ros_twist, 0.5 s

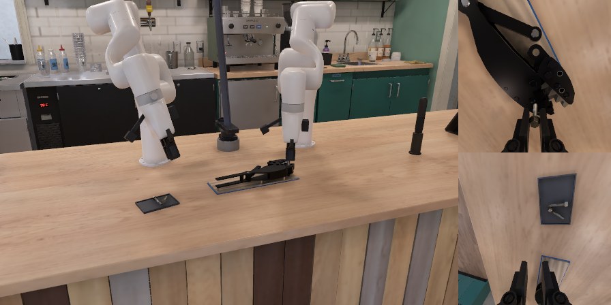R 453 -322 931, 16 29 -95, -97 -14 -20, 19. L 391 101 854, 1 -1 -100, -90 43 -1, 13. Camera 1464 -474 1268, -90 29 -32, 31 95 -1

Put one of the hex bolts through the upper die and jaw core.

right_twist: {linear: {x: 0.000, y: 0.000, z: 0.000}, angular: {x: 0.00, y: 0.00, z: 0.00}}
right_gripper: {position: 0.019}
left_twist: {linear: {x: -0.001, y: -0.001, z: -0.024}, angular: {x: 0.00, y: 0.00, z: 0.00}}
left_gripper: {position: 0.000}
